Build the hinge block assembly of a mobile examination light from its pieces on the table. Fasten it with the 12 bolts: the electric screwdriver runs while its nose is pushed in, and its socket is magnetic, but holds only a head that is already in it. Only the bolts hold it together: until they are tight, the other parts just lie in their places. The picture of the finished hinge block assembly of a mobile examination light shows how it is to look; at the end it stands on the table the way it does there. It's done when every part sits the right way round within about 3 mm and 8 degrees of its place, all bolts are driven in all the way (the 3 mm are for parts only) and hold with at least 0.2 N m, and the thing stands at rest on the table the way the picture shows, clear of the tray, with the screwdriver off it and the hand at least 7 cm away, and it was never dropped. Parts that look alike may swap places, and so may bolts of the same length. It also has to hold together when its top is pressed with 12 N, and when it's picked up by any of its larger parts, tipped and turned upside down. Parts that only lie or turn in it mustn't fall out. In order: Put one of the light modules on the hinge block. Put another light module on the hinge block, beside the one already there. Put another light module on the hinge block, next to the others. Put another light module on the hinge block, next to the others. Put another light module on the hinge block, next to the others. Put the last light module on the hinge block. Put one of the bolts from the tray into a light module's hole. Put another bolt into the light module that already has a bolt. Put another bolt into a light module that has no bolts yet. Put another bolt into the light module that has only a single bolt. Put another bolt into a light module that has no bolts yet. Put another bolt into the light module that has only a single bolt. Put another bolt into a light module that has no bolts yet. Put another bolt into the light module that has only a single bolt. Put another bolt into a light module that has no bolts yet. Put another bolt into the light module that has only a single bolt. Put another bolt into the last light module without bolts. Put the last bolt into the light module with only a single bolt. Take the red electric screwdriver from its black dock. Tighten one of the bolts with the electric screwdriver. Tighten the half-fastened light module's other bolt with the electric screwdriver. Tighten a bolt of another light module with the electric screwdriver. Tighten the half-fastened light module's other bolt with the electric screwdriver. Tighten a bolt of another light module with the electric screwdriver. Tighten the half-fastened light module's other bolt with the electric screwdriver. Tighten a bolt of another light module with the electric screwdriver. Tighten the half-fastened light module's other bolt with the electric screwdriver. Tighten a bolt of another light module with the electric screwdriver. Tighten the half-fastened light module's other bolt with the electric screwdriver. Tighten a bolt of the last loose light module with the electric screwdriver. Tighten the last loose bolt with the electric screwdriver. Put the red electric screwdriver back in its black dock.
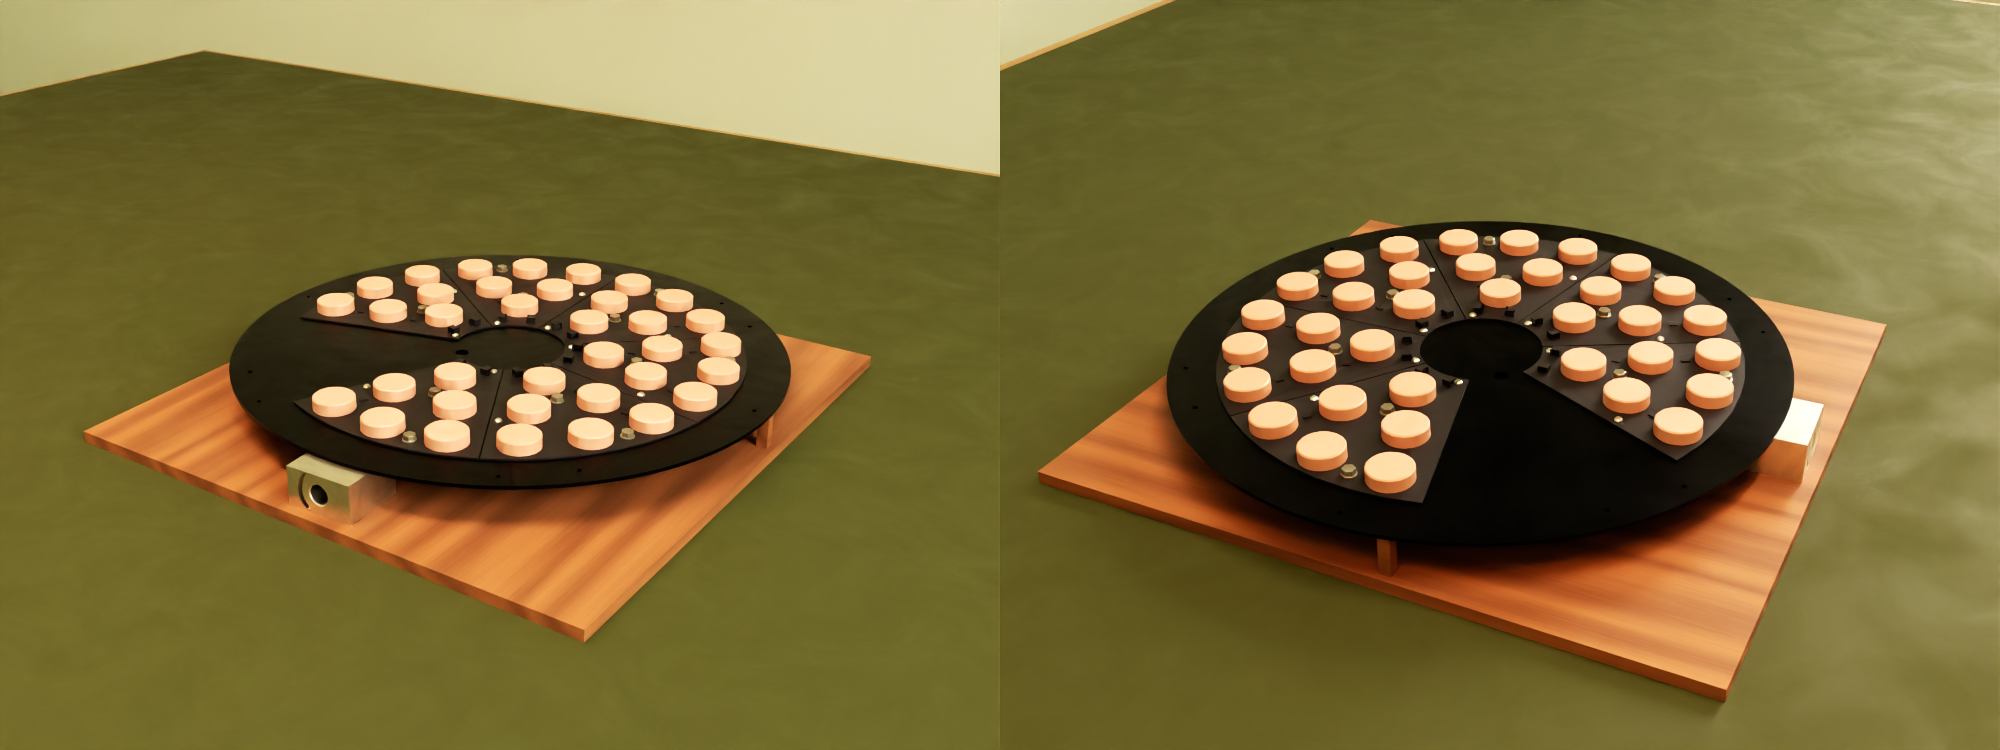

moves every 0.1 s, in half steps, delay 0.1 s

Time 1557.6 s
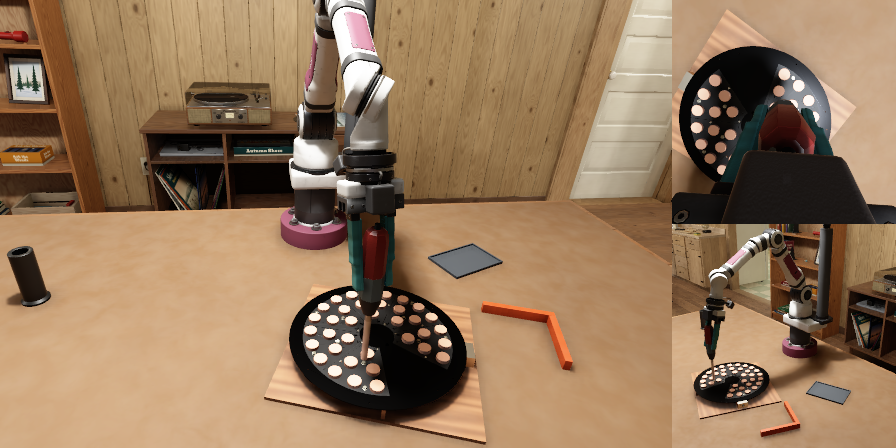C528 R516587369508597476406499467032

R446490510500502500500
R433494511499504502500
R436498513499504502500
R450502510499504502500
R472500506
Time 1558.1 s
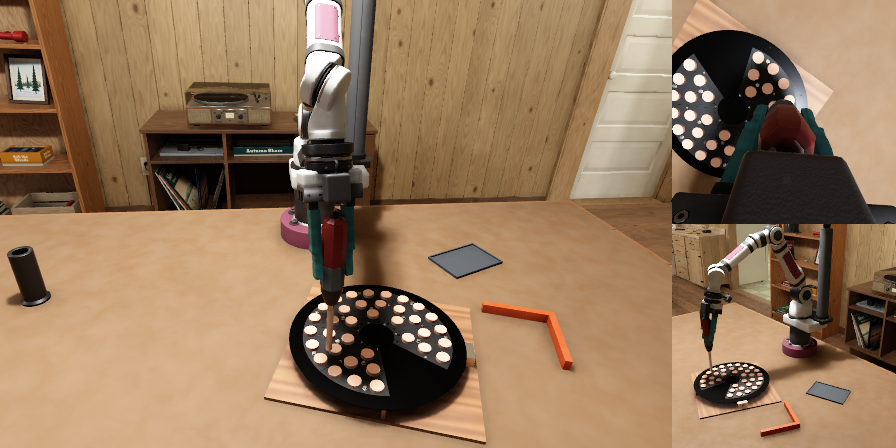C528 R501585372508596475405499469032

R488500502502502501500
hold
R500498500
hold
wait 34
R497500503
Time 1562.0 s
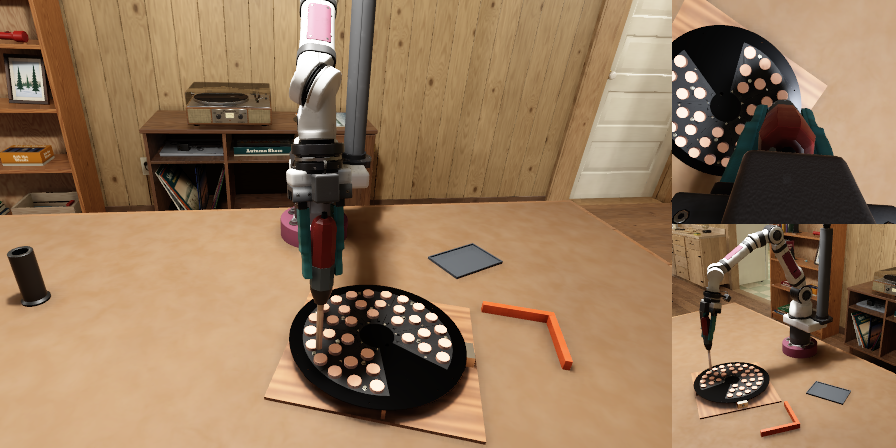C528 R498585372507597475405499470032

R489504506
R486508507
R490508504
R493506501
R497504501
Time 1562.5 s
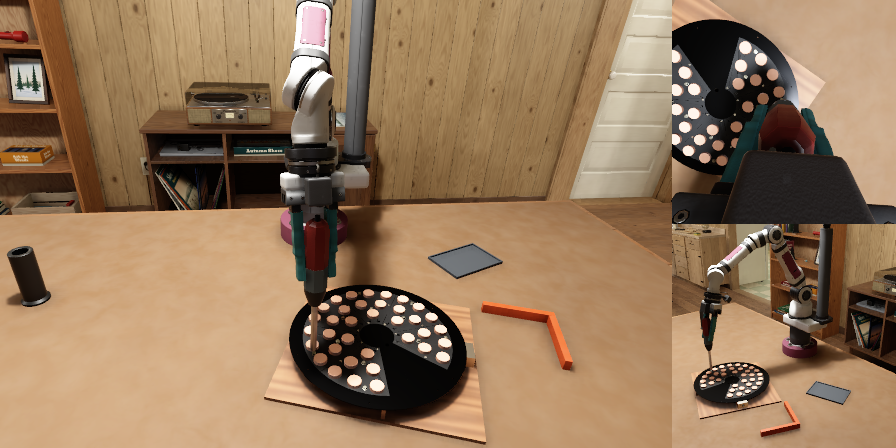C528 R496587373507597475405499470032

R500502500
R499500502
R499502502
R499502502
hold
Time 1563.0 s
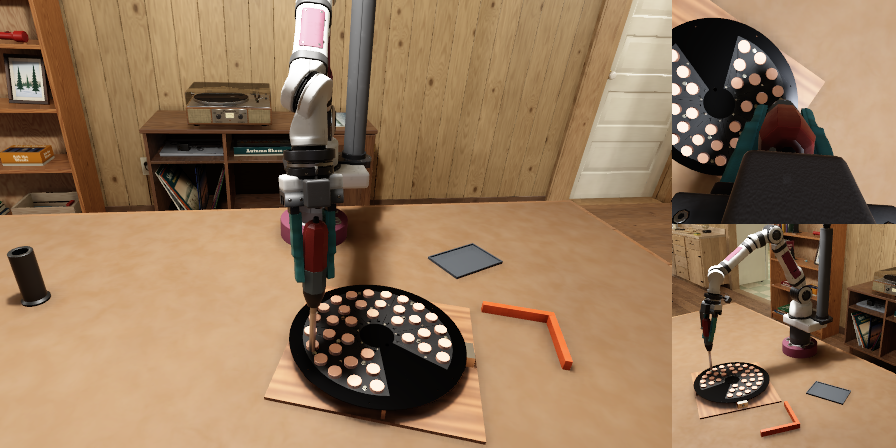C528 R496588373507597475405499470032

R501500498
R502500496
R502500496
R503502497
R503502497
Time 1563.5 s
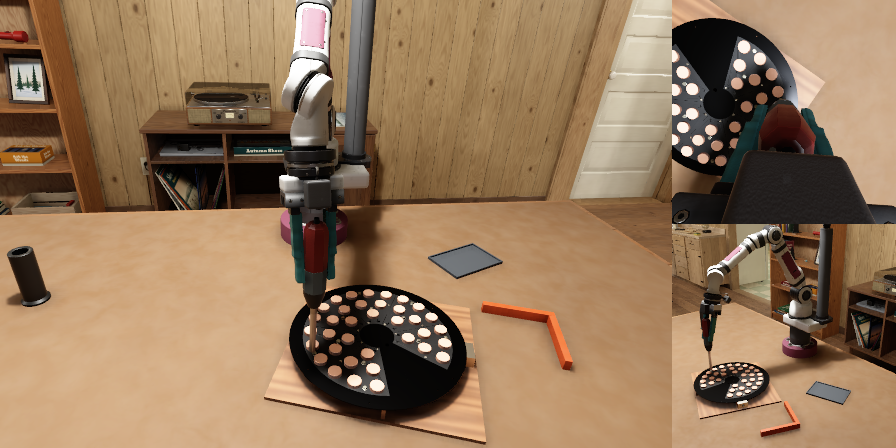C528 R496588373507597475405499470032

R501502498
R500504500
R499506502
R499508502
R499508502
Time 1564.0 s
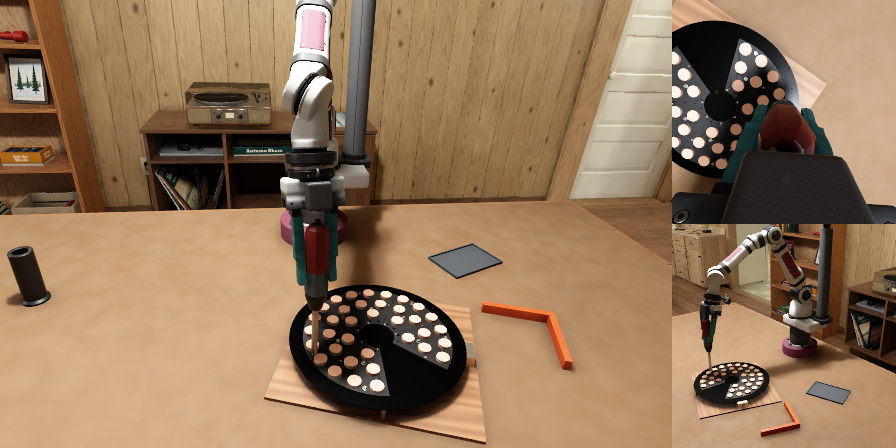C528 R497589373508596474405499470032

R499510502
hold
R497508501
hold
hold
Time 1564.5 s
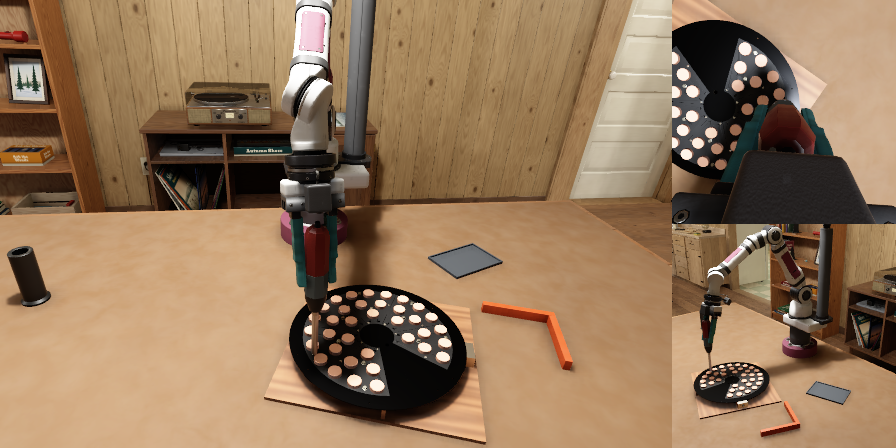C528 R496589373508596474405500470032

R499508502
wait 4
R500510500
hold
R499510502
hold
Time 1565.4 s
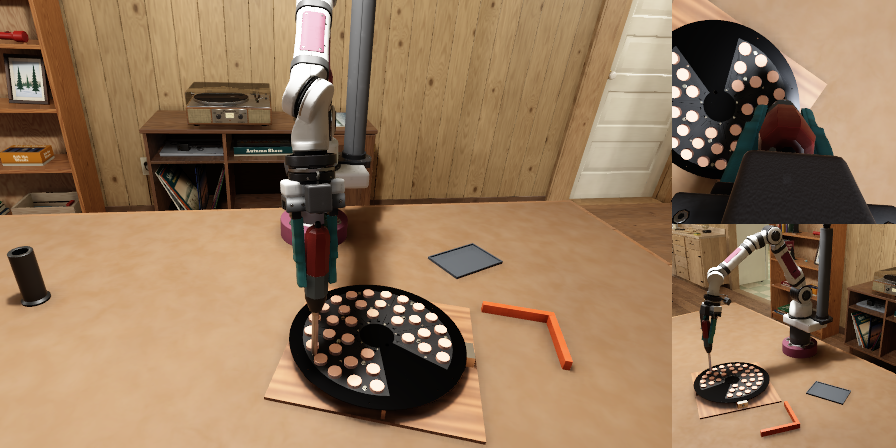C528 R497589373507596475405499470032

hold
hold
R497510501
hold
hold
R499512502
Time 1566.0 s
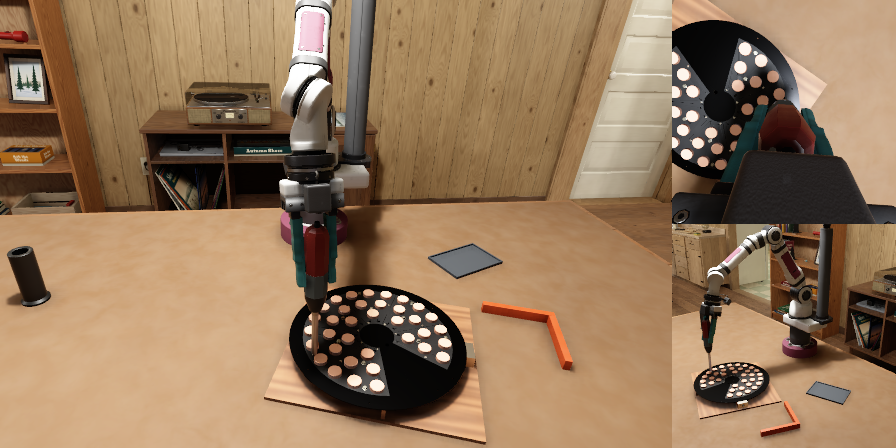C528 R496589373508596474405500470032

hold
hold
hold
hold
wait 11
R497510501501498503500
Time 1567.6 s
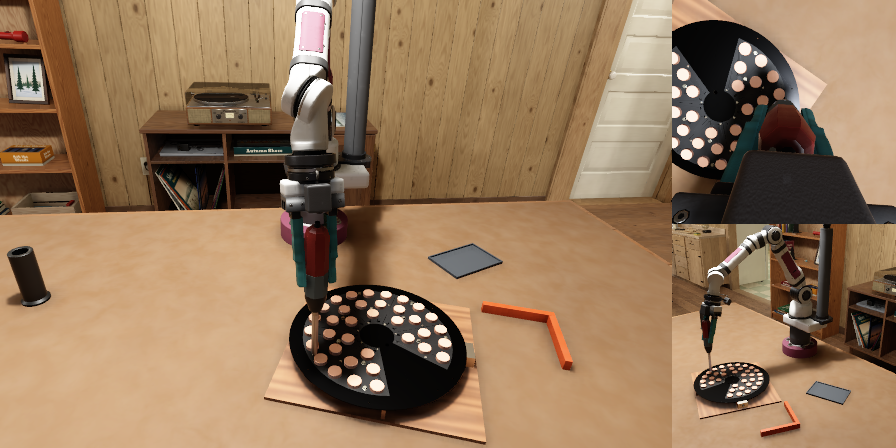C528 R496589373508596474405500470032

R497504501501494503500
R497502501501494503500
R499502502501496503500
hold
hold
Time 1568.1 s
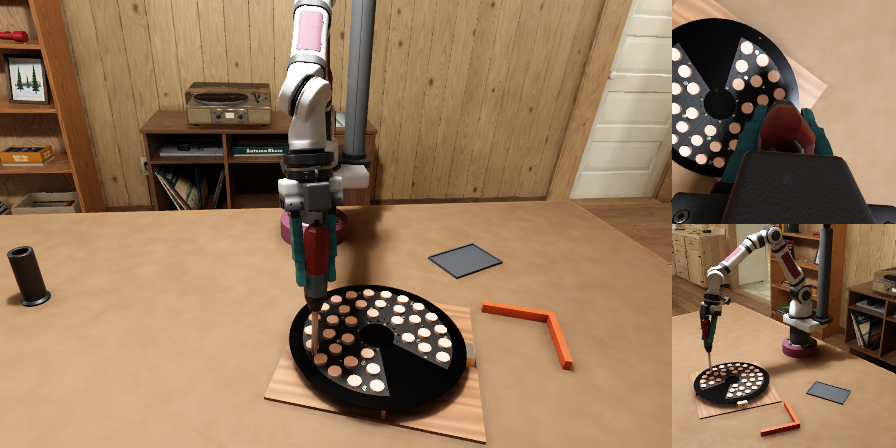C528 R496589373509596474406500467032

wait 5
R497502501
R497498501
R500498500
R500498500
hold
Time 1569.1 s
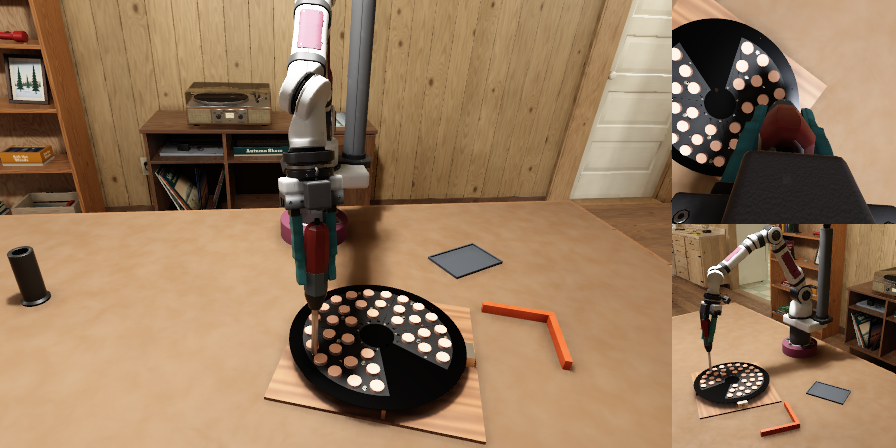C528 R496588373509596474406500466032

hold
hold
hold
hold
hold
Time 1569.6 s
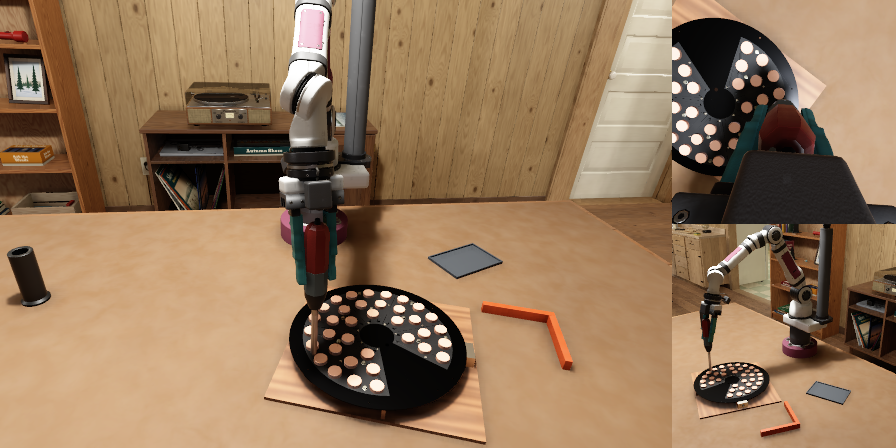C528 R496588373508596475406499466032

hold
hold
R499498502
R499490502
R498482499
R496484490500504500500
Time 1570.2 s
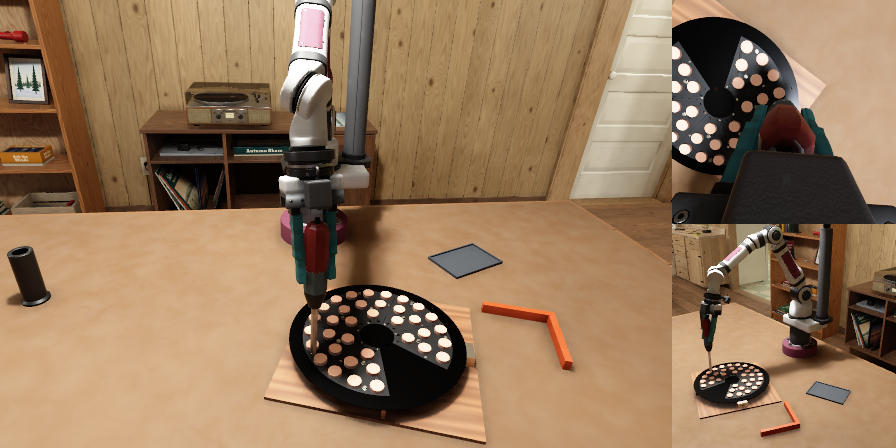C528 R496588373508596475406499466032

R492490484500508500500
hold
R499496497
hold
hold
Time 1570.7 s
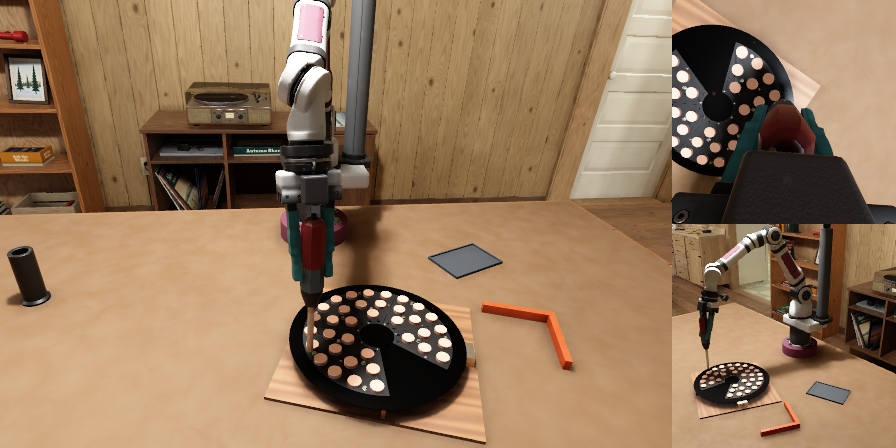C528 R495586371507597475405499470032

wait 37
R501500503
R504504510
R505508513
R504508510
R502506505
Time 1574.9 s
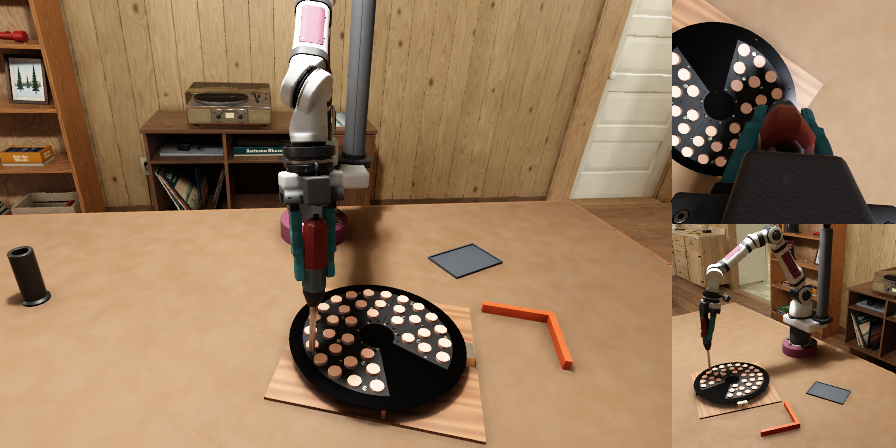C528 R496587373507596475405499470032

R501504503
R497502501
R497502503
R497500503
R495500502
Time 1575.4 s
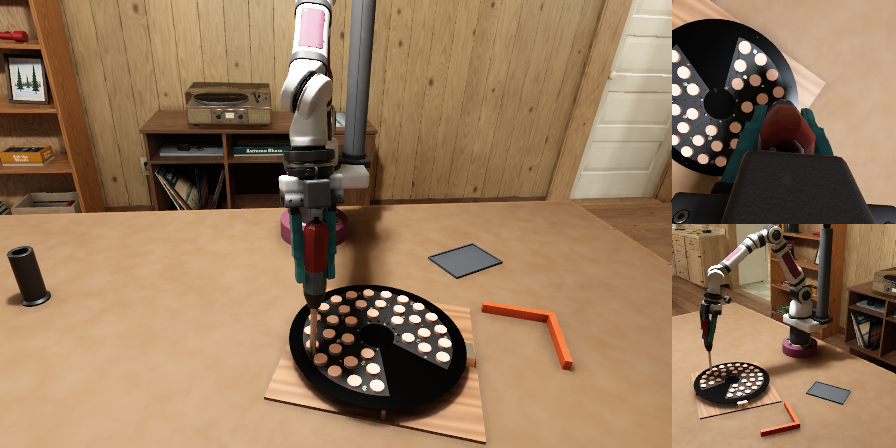C528 R496588373508596474405499470032

R497502501
R503500499
R505500498
R503500497
R503500497
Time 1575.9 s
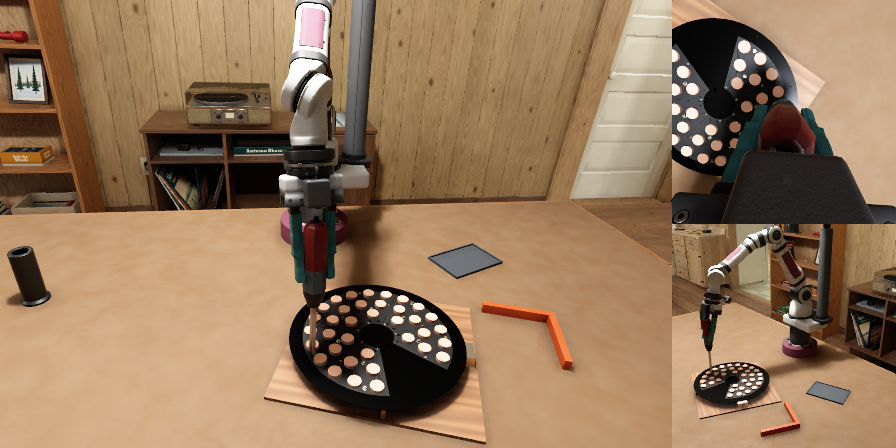C528 R496588373507596475405499470032

hold
R501500498
R500502500
R497504501
R497508503
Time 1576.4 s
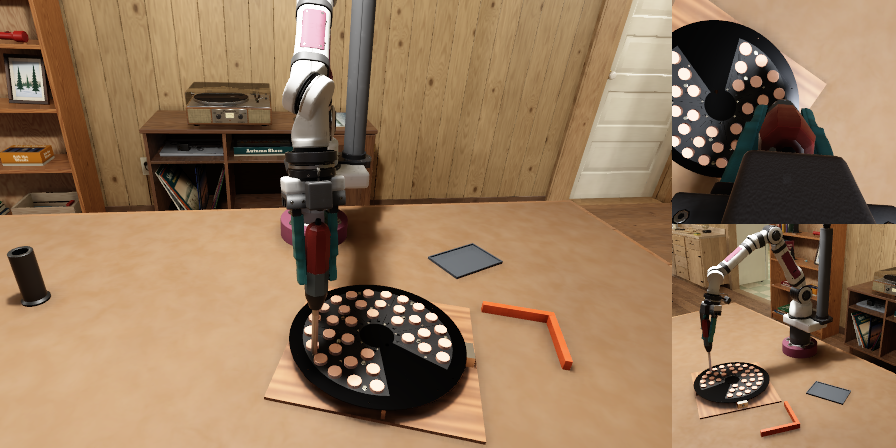C528 R497588373507596475405499470032

R497510501
R499510502
hold
hold
hold
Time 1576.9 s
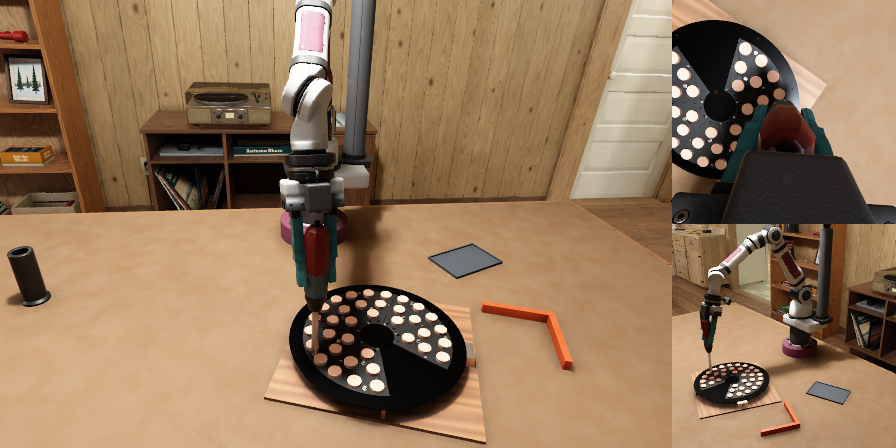C528 R496589373508596474405500470032

R499508502
hold
R497508501
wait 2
R500510500
R499510502
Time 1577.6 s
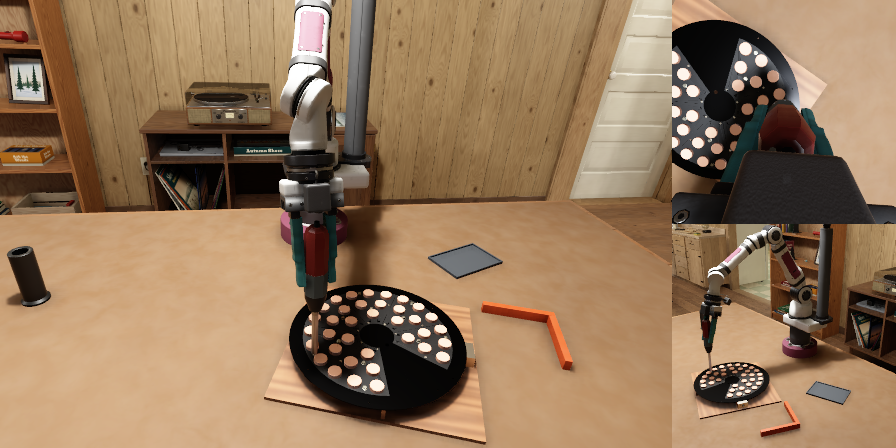C528 R496589373508596474405500470032

hold
hold
hold
hold
hold
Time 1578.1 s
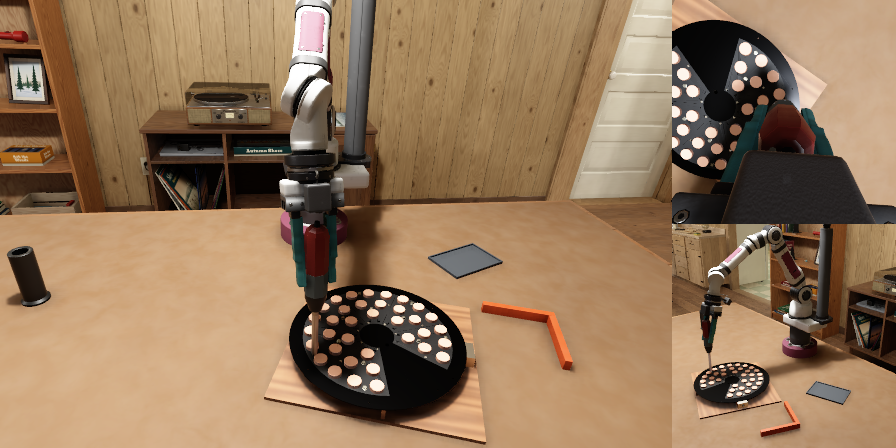C528 R496589373508596474405500470032

hold
hold
R499512502
hold
hold
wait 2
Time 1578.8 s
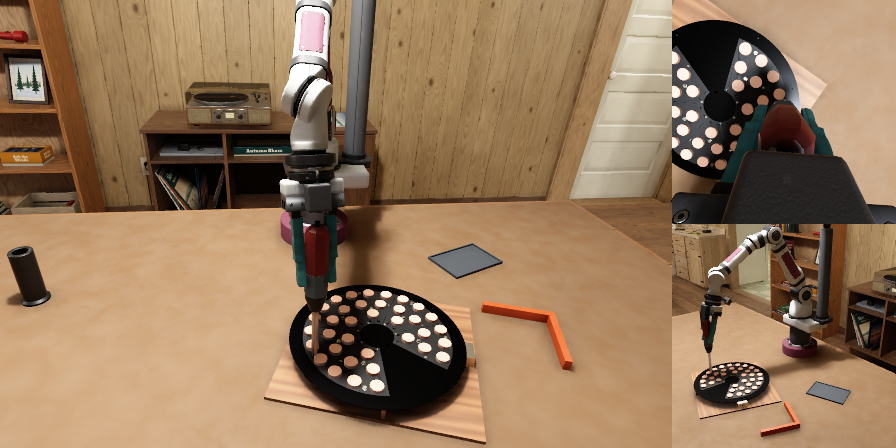C528 R496589373508596474405500470032

hold
hold
hold
hold
hold
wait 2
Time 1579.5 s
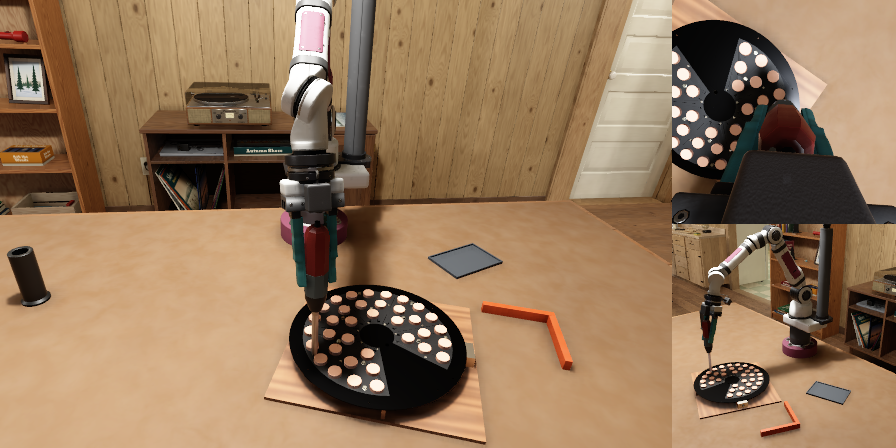C528 R496589373508596474405500470032

hold
hold
hold
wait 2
R499510502504498502500
R499504502504494502500
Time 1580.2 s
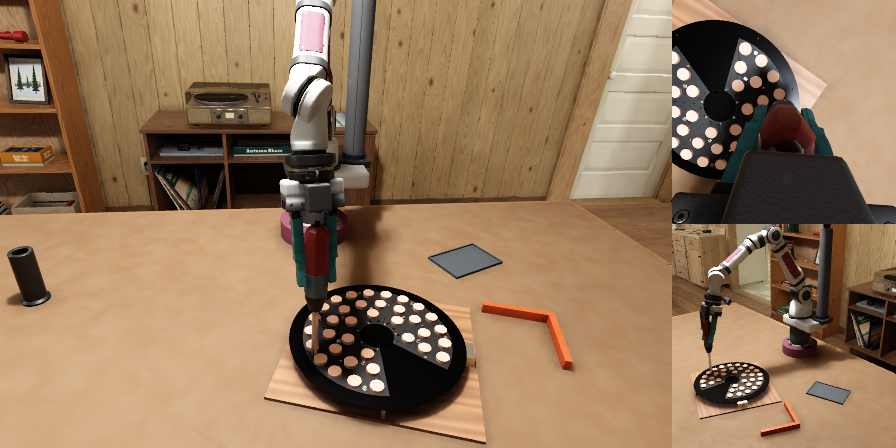C528 R496589373508596474405500470032

R499502502501494503500
hold
hold
hold
hold
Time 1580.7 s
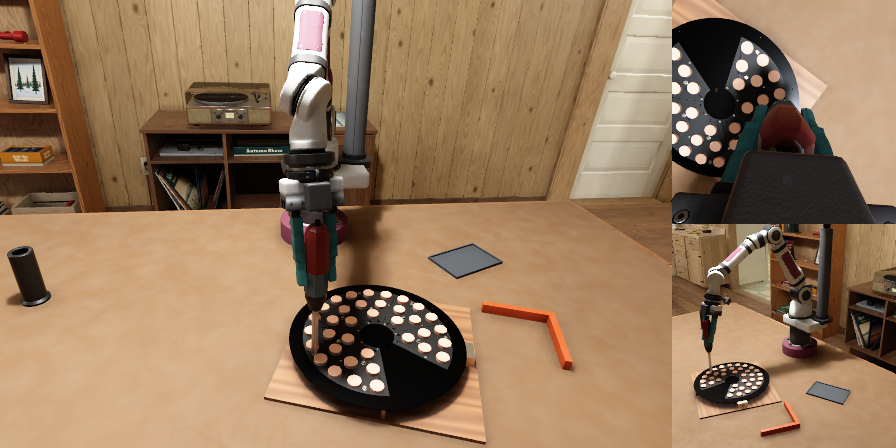C528 R497589373509596474406499466032

hold
hold
hold
hold
R499502502
R500500500
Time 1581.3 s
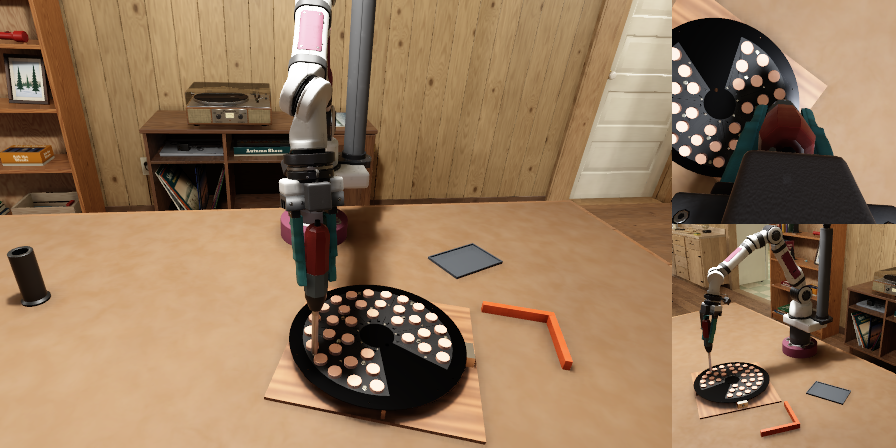C528 R497589373509596474406499466032

R500500500
R499498502
R499498502502500501500
hold
hold
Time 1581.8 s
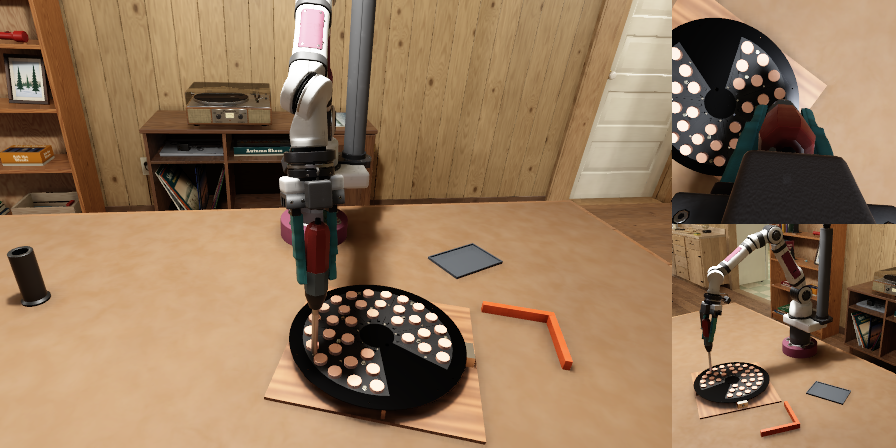C528 R497588373508596475406499466032

hold
hold
hold
hold
hold
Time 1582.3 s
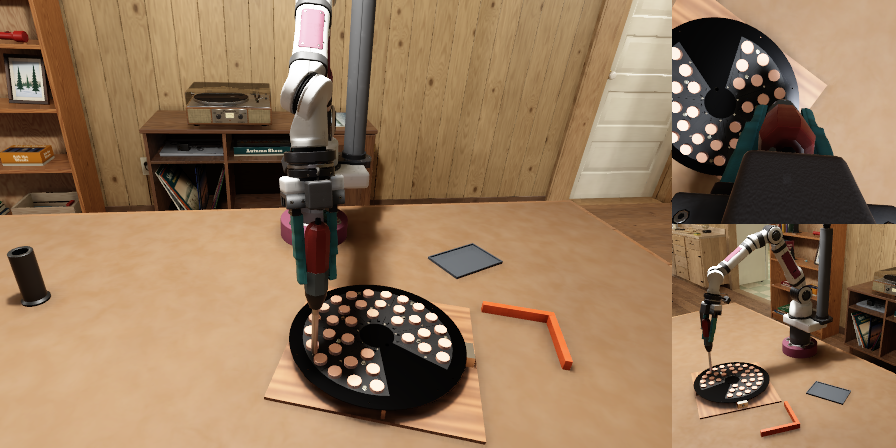C528 R497588373508596475406499466032

R500498500
R500490500
R499484497
R495484491500504500500
R493488486500508500500
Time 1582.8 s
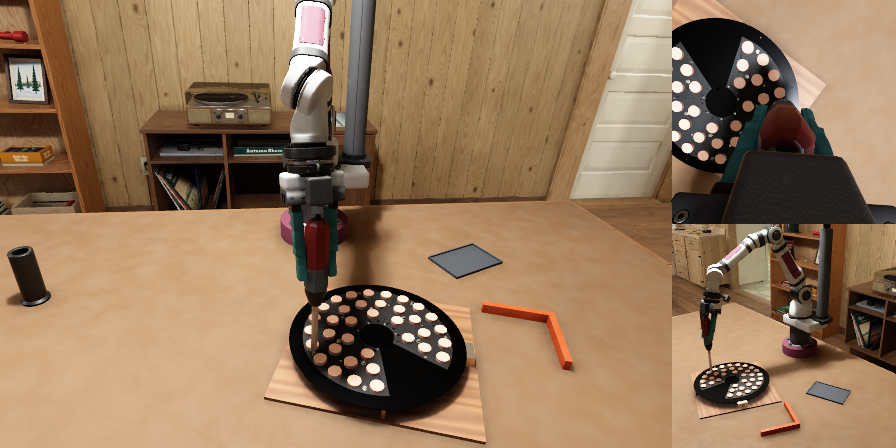C528 R496587373508597475406499467032

R495492491
hold
hold
hold
hold
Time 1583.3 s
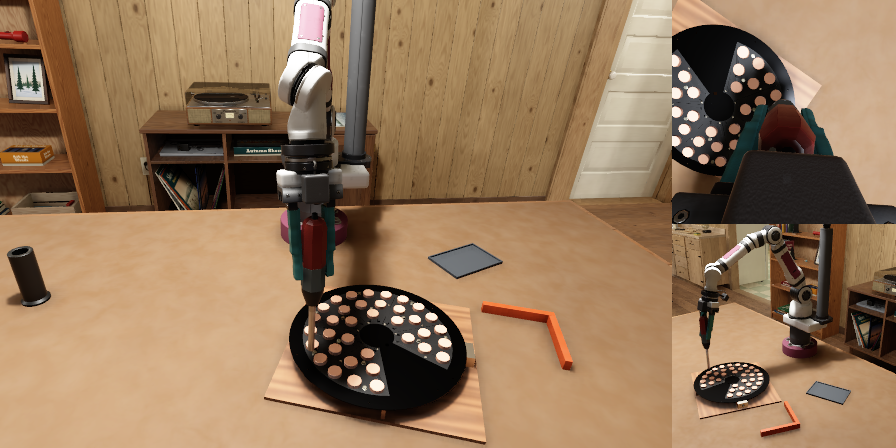C528 R495585371507597475405499470032

hold
hold
hold
hold
hold
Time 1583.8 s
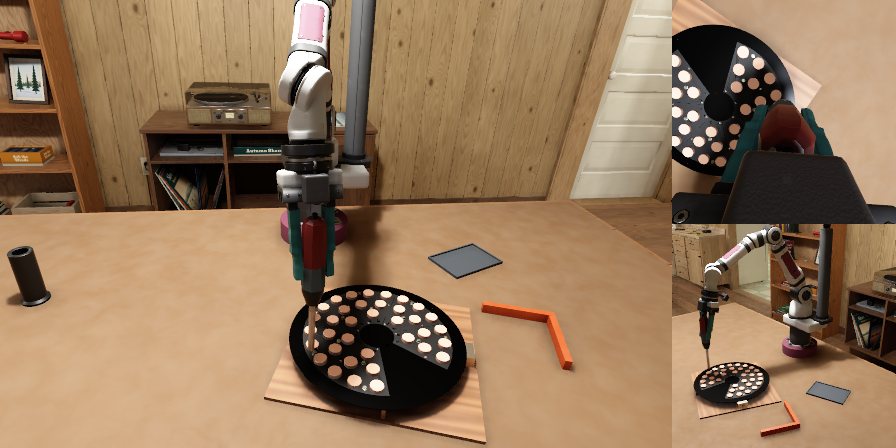C528 R495585371507597475405499470032

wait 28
R502504505
R502508510
R503508508
R502508505
R499506502
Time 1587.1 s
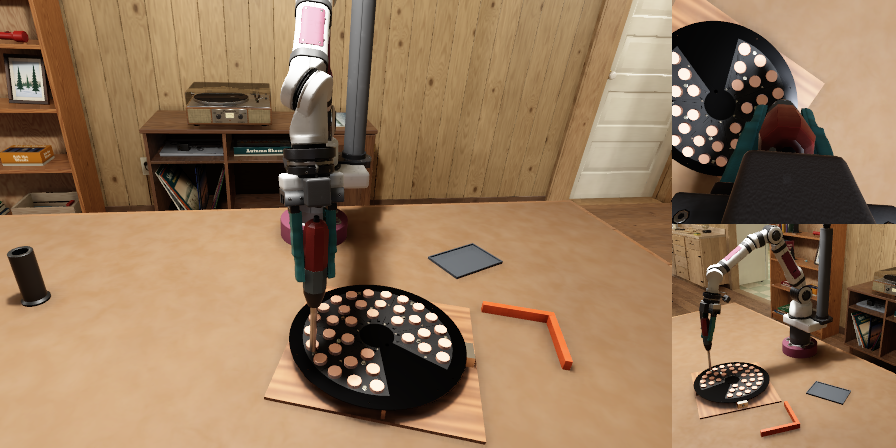C528 R496587373507597475405499470032

R497502501
R497500501
R496502500
R496502500
hold
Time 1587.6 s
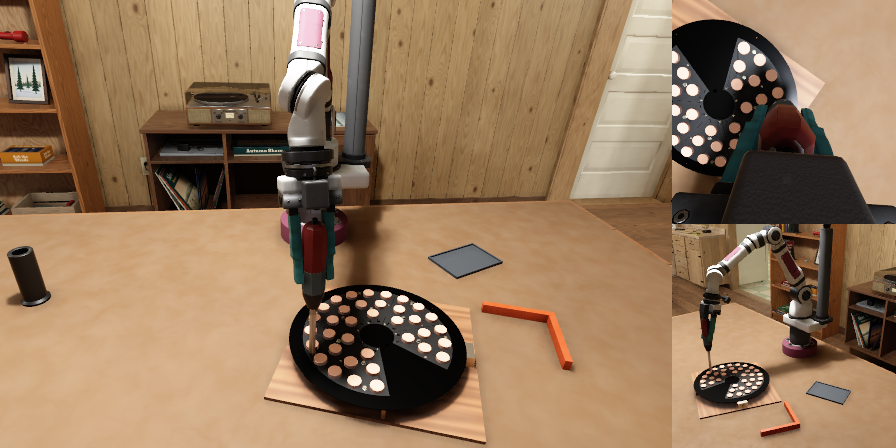C528 R495588373508597475405500470032

R499502502
R502500501
R504500502
R506500500
hold
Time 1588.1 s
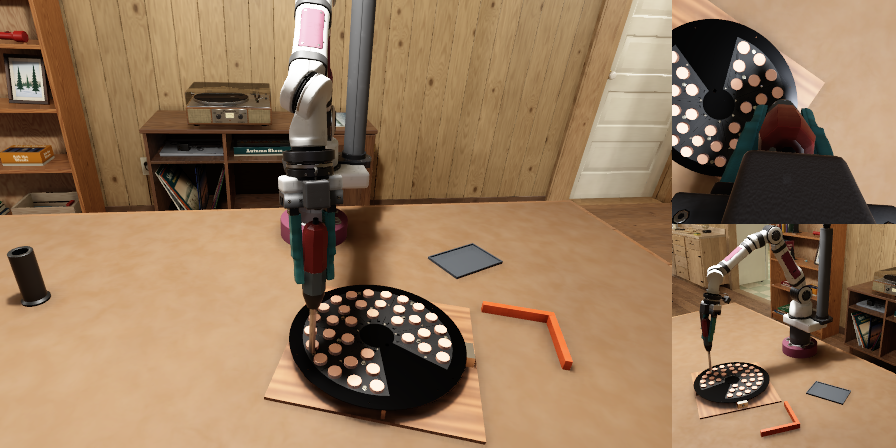C528 R496588373507597475405499470032

R503502499
R500502500
R497504501
R497508501
R500508500
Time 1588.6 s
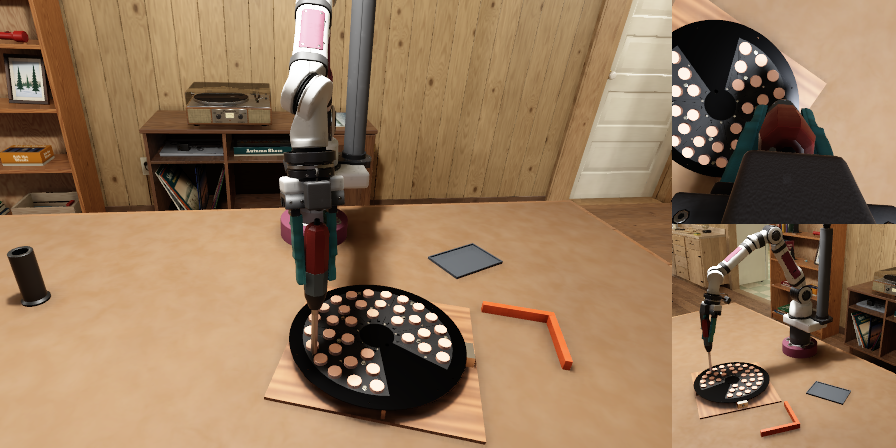C528 R496589373508596475405500470032

R500508500
R500510500
hold
hold
R498508499
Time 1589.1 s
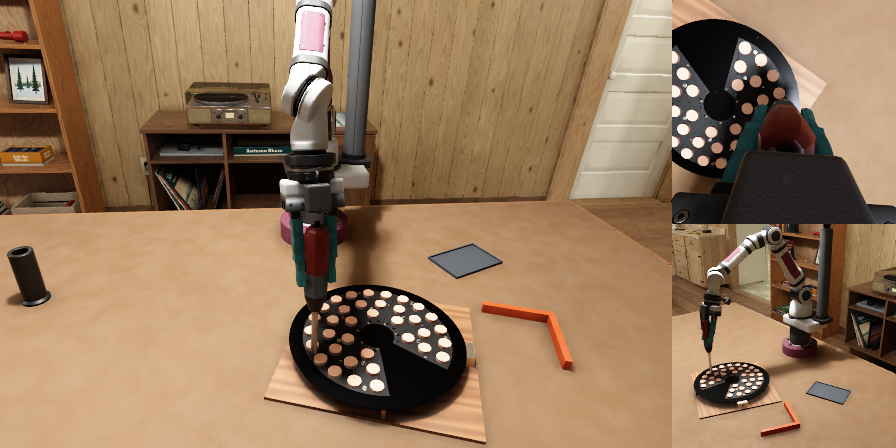C528 R496589373508597475405500470032

hold
hold
hold
hold
hold
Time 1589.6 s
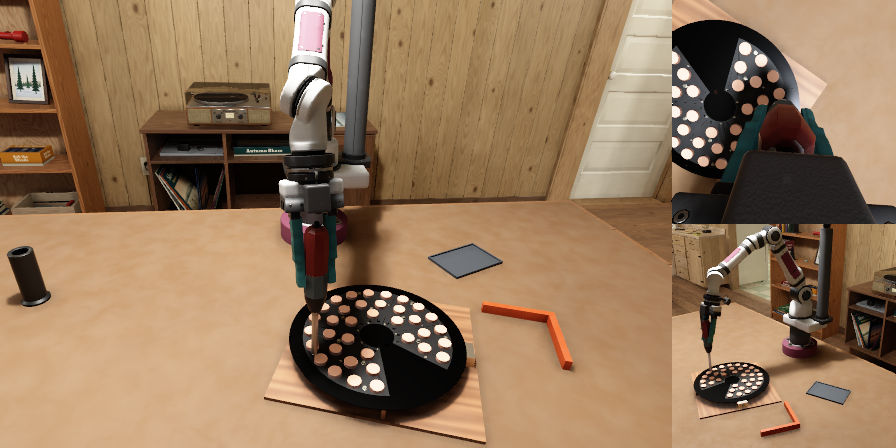C528 R496589373508596475405500470032

R499508502
hold
hold
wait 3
R498508499
R498510499
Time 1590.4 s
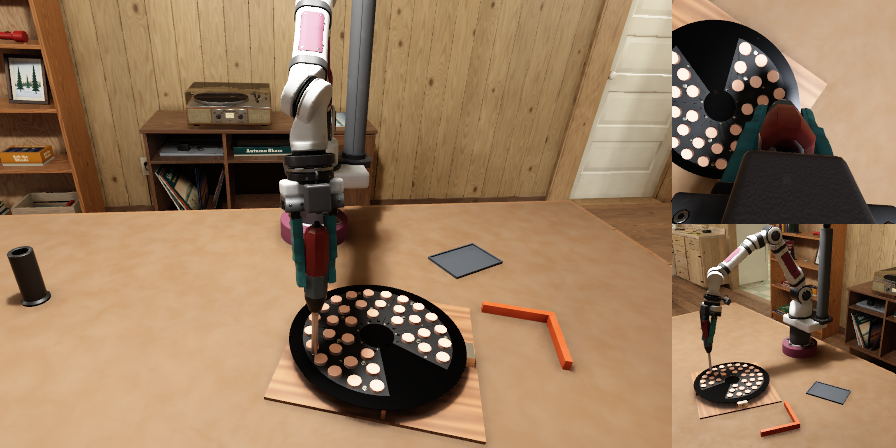C528 R496589373508596475405500470032

hold
hold
hold
hold
R499512502
hold
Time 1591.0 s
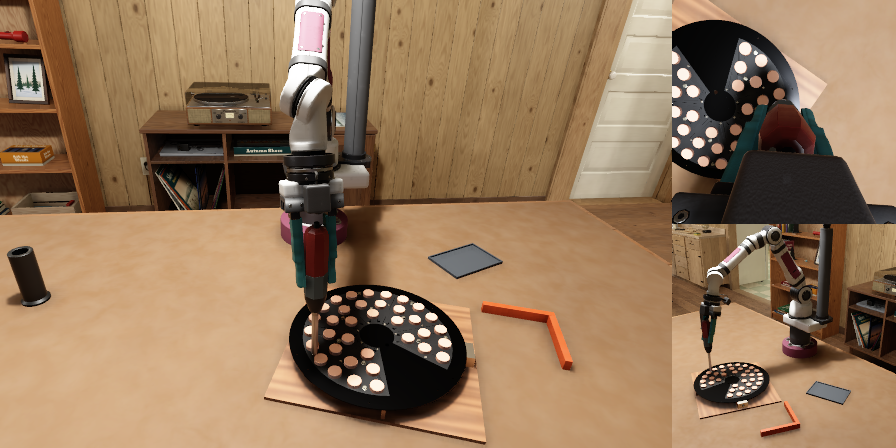C528 R496589373508596475405500470032

hold
hold
hold
hold
hold
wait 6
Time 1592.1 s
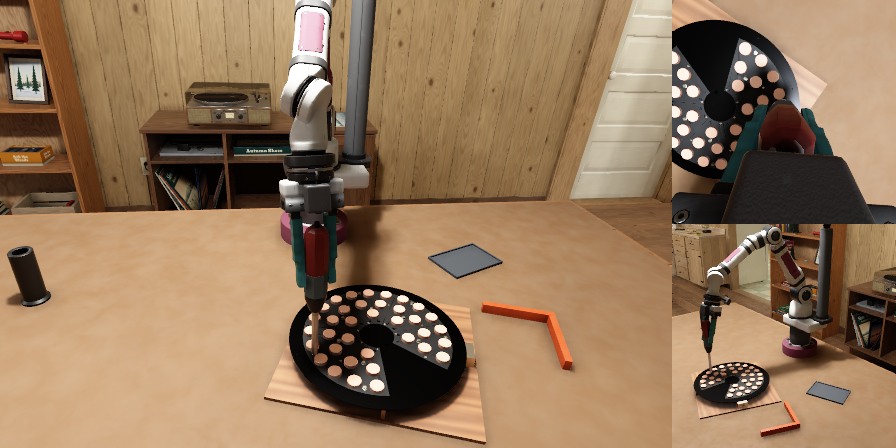C528 R496589373508596475405500470032

hold
R497506501501496503500
R497502501501492503500
hold
hold
hold
